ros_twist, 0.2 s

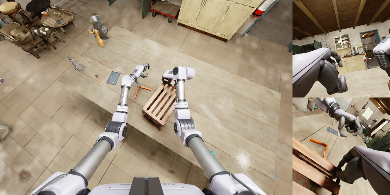R 620 -157 174, 0 0 -100, 62 79 0, 0, tips 15 35 124, 21 54 125, 5 45 63, -12 43 56, -28 40 51. L 699 -18 214, 39 -68 -62, -74 17 -65, 13, tips 16 -26 108, 23 -66 110, 5 -44 74, -11 -40 66, -27 -38 59. Base. Head 0 69. Camera 216 0 869, 36 0 -93, 0 -100 0

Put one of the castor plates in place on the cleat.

right_twist: {linear: {x: 0.001, y: 0.000, z: -0.008}, angular: {x: 0.00, y: 0.00, z: 0.00}}
right_gripper: {position: 0.000}
right_thumb: {thumb_x: 0.000, thumb_y: 0.000, thumb_z: 0.000}
right_index: {index_x: 0.000, index_y: 0.000, index_z: 0.000}
right_middle: {middle_x: 0.000, middle_y: 0.000, middle_z: 0.000}
right_ring: {ring_x: 0.000, ring_y: 0.000, ring_z: 0.000}
right_little: {little_x: 0.000, little_y: 0.000, little_z: 0.000}
left_twist: {linear: {x: 0.000, y: 0.000, z: 0.000}, angular: {x: 0.00, y: 0.00, z: 0.00}}
left_gripper: {position: 0.014}
left_thumb: {thumb_x: 0.000, thumb_y: 0.000, thumb_z: 0.000}
left_index: {index_x: 0.000, index_y: 0.000, index_z: 0.000}
left_middle: {middle_x: 0.000, middle_y: 0.000, middle_z: 0.000}
left_ring: {ring_x: 0.000, ring_y: 0.000, ring_z: 0.000}
left_little: {little_x: 0.000, little_y: 0.000, little_z: 0.000}
cmd_vel: {linear: {x: 0.000, y: 0.000}, angular: {z: 0.00}}
head: {pan: 0.00, tilt: 0.00}
